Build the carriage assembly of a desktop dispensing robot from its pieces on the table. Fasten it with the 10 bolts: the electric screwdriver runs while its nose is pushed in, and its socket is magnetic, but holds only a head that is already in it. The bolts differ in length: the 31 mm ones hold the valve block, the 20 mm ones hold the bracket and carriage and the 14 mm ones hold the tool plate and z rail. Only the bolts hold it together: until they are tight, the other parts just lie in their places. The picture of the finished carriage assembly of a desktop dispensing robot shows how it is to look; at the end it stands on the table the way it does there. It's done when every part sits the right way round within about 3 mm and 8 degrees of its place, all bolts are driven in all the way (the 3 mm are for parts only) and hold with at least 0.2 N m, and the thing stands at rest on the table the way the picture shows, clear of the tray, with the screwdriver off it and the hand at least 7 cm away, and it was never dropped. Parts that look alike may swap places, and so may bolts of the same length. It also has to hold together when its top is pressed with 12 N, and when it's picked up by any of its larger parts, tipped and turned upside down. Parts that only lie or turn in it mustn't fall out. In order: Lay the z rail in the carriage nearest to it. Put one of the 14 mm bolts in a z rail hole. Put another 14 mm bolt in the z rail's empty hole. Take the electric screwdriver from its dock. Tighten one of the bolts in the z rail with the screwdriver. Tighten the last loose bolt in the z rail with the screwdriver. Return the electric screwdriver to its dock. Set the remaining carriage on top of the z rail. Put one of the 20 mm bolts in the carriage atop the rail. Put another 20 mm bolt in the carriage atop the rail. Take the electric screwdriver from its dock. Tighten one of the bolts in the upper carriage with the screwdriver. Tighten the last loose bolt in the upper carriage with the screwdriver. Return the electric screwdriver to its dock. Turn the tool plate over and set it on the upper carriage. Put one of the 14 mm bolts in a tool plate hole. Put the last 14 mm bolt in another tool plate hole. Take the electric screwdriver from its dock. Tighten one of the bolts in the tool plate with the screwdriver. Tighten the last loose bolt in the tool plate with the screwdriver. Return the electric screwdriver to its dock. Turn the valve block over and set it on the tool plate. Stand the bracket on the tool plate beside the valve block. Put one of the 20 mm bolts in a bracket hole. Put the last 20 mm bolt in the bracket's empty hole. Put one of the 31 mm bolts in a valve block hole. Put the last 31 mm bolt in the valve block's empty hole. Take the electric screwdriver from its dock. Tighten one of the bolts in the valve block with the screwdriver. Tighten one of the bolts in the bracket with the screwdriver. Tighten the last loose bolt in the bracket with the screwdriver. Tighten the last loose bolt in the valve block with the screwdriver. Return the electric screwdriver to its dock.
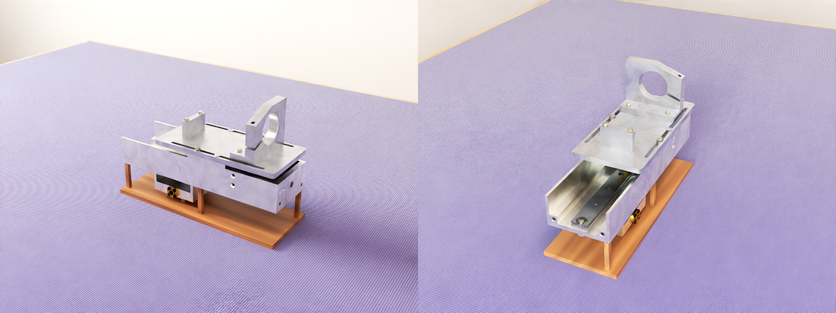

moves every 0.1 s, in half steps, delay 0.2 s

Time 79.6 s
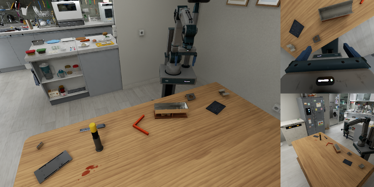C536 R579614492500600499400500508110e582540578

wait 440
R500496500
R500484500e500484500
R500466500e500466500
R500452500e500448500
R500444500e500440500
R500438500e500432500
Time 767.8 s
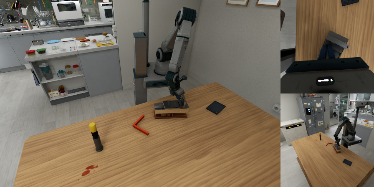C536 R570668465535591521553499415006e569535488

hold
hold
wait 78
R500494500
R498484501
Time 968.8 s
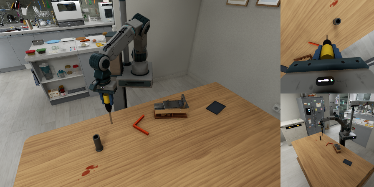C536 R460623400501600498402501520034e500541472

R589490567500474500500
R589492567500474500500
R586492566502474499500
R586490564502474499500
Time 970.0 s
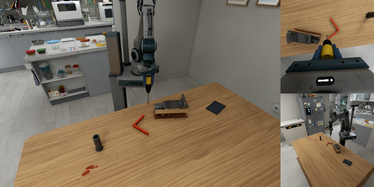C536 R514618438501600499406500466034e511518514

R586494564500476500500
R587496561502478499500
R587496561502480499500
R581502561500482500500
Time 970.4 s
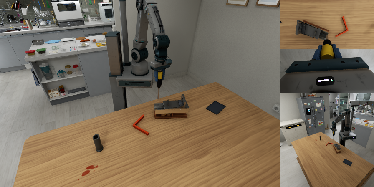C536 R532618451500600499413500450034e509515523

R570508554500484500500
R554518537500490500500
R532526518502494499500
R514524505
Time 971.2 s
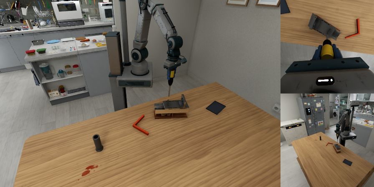C536 R551623463500600500421500439034e512515525

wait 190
R498504501
R497514497
R497524495
R497530497
R498526499
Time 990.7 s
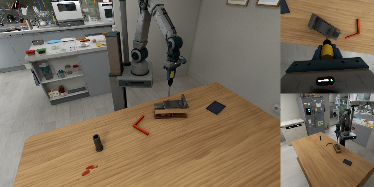C536 R550624463500600500421500439034e513515525

R500516500
R500508500
R501506502
R501508502
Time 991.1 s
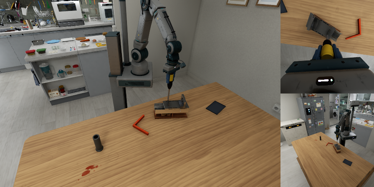C536 R550630462500600500421500439034e516516522

R501508502500500500500
hold
R499504502
hold
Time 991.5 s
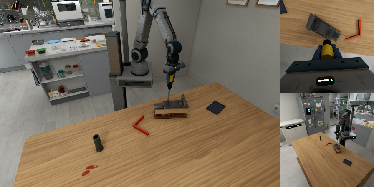C536 R550631462501600499421500439034e516516522

R500506500
hold
hold
hold
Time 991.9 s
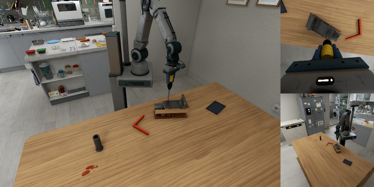C536 R550631463500600499421500439034e516517522

R500506500
hold
hold
R500506500
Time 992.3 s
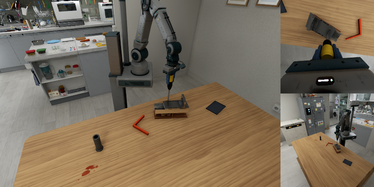C536 R550631463500600499421500439034e516517522

hold
hold
R500506500
hold
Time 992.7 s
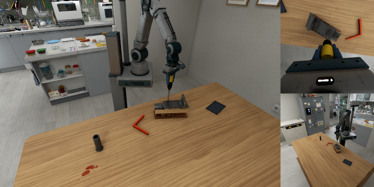C536 R550631463500600499421500439034e517517521

R500508500
hold
hold
hold
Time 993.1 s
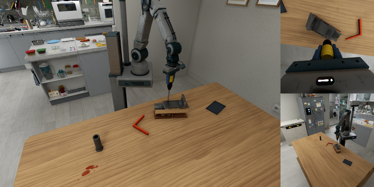C536 R550631463500600499421500439034e517517521

hold
hold
hold
R500506500
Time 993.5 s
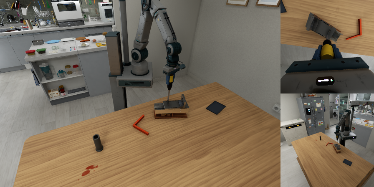C536 R550632463500600499421500439034e517517521

R500508500
hold
R500506500
hold
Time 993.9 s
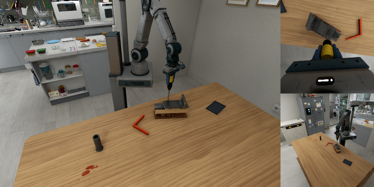C536 R550632463501600499421500439034e517517521

hold
R500506500
hold
R500508500
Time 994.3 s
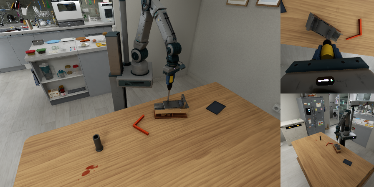C536 R550632463501600499421500439034e517517521

hold
R500506500
hold
hold
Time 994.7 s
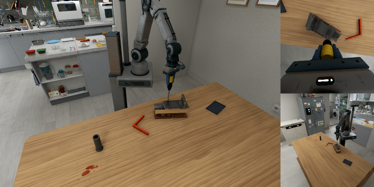C536 R550632463501600499421500439034e517517521

hold
R500508500
hold
R500506500
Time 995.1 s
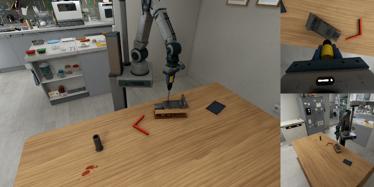C536 R550632463501600499421500439034e517517521

hold
hold
hold
R500508500
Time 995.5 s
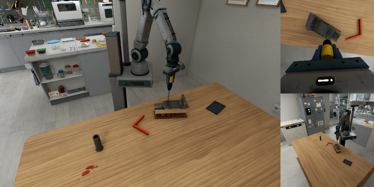C536 R550632463501600499421500439034e517517521

hold
R500506500
hold
hold
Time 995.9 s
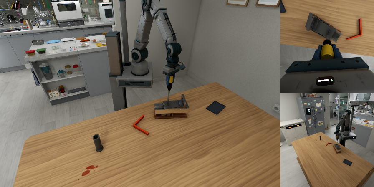C536 R550633463501600499421500439034e517517521

hold
R500508500
hold
R500506500
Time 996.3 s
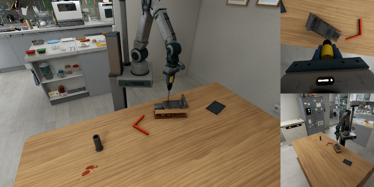C536 R550632463501600499421500439034e517517521

hold
hold
hold
R500506500
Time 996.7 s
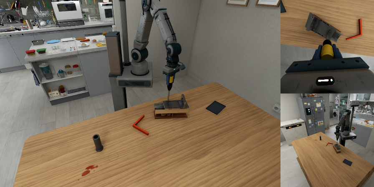C536 R550633463500600499421500439034e517517521

hold
hold
hold
hold
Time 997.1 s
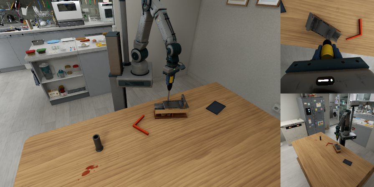C536 R550633463501600499421500439034e517517521

R500506500
hold
hold
hold
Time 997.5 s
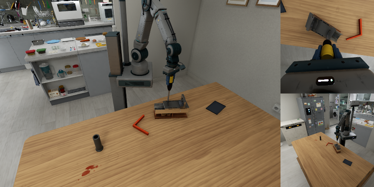C536 R550633463500600499421500439034e517517521

R500506500
hold
hold
hold
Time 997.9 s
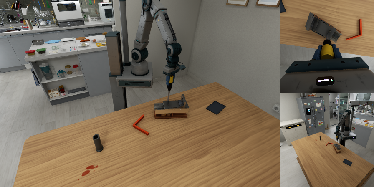C536 R550633462500600499422500438034e518517521

hold
R500508500
hold
R500506500
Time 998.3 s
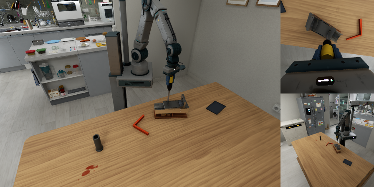C536 R550633462501600499421500439034e518517521

hold
hold
hold
hold
hold
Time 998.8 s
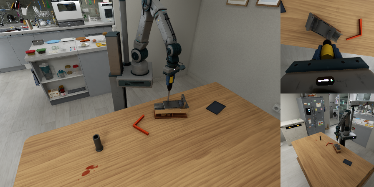C536 R550633462500600499421500439034e518517521

hold
hold
hold
hold
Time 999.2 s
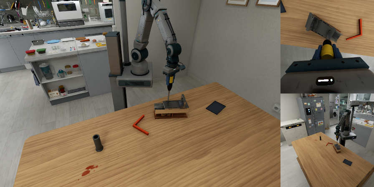C536 R550633462500600499421500439034e518517521

hold
hold
hold
hold
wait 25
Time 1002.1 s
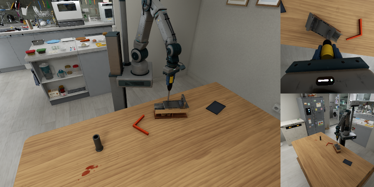C536 R550633462500600499421500439034e518517521

hold
hold
hold
hold
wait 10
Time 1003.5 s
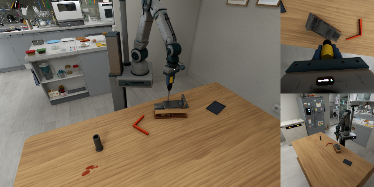C536 R550633462500600499421500439034e518517521

hold
hold
hold
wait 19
R499496502
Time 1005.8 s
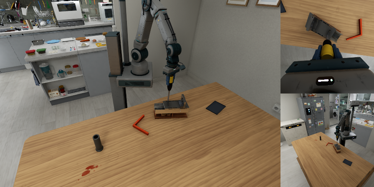C536 R550633462500600499421500439034e518517521

R499484502
R501466502
R509450504
R534446510
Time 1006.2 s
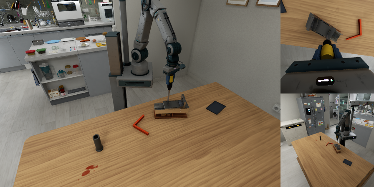C536 R550631463501600499421500439034e516517522

R557456514
R576474515
R580490514
R572508514
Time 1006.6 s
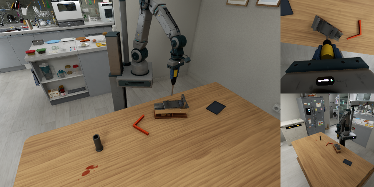C536 R558622465500600499421500439034e514516525

R556522510
R531526506
R509522504
R499512502
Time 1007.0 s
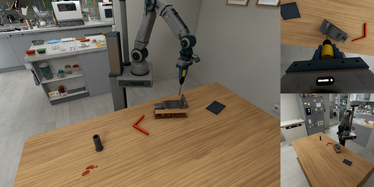C536 R571624467500600499421500439034e522518523

hold
hold
hold
hold
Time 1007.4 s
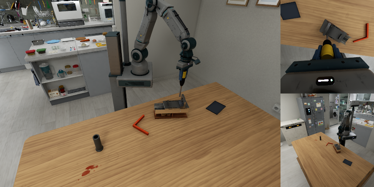C536 R572627467501600499421500439034e524518522

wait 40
R501506498
R501518496
R501526496
R499528498
R500522500
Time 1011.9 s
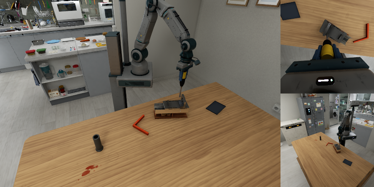C536 R572628467501600499421500439034e525519521

R500514500
R500508500
R498506501
R498506501
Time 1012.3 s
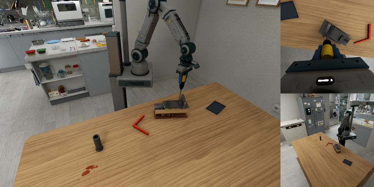C536 R572633466500600499421500439034e528520519

R500506500
R501508502
hold
hold
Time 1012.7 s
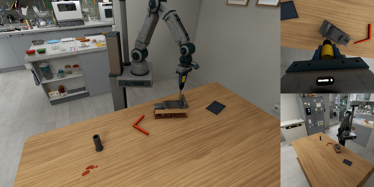C536 R572634466501600499421500439034e528520519

R500506500
hold
R500504500
hold
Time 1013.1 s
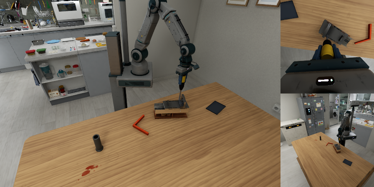C536 R572635467501600499421500439034e528520519

R500506500
hold
R500506500
R500506500
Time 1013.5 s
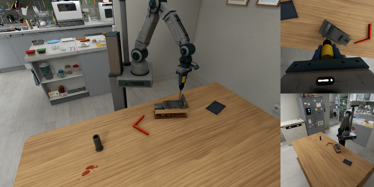C536 R572635466501600499421500439034e528520519

hold
R501508502
hold
hold
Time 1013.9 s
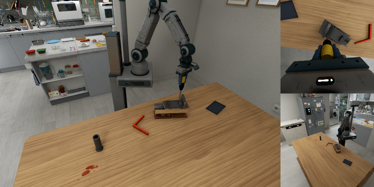C536 R572635466501600499421500439034e529521518

hold
R500506500
hold
R500508500
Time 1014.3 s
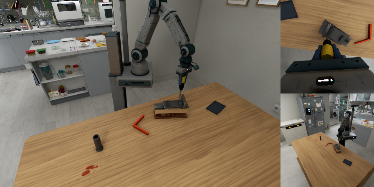C536 R572636467501600499421500439034e529521519

hold
hold
hold
hold
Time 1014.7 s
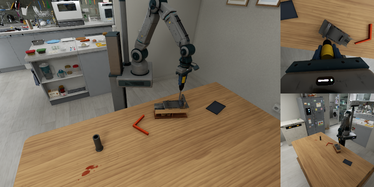C536 R572636466501600499421500439034e529521518

hold
hold
R500508500
hold
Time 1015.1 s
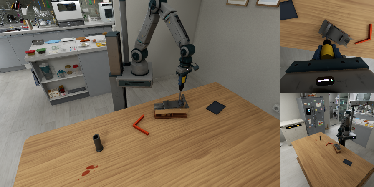C536 R572636466501600499421500439034e529521518

hold
hold
hold
hold
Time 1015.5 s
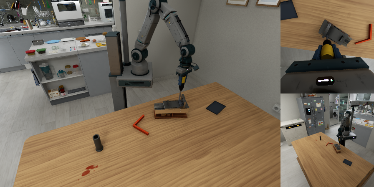C536 R572636466501600499421500439034e529521518

R500508500
hold
hold
hold
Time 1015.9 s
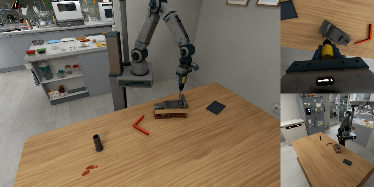C536 R572636466501600499421500439034e529521518

hold
hold
hold
hold
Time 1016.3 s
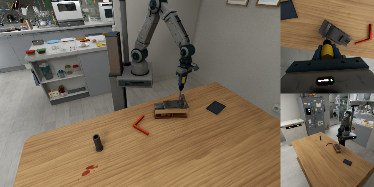C536 R572636466501600499421500439034e529521518

R501508502
hold
hold
R500506500
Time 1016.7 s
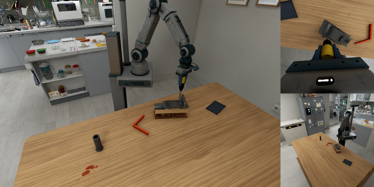C536 R572636466501600499421500439034e529521518

hold
hold
hold
hold
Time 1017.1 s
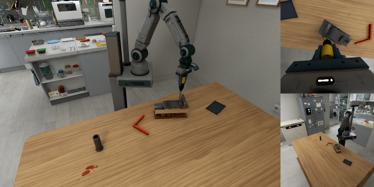C536 R572637466501600499421500439034e529521518

R500508500
hold
hold
hold
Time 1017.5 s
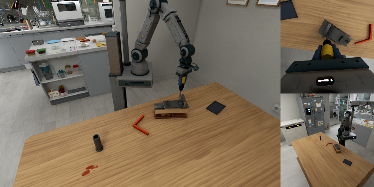C536 R572637466501600499421500439034e529521518

hold
hold
hold
R500508500
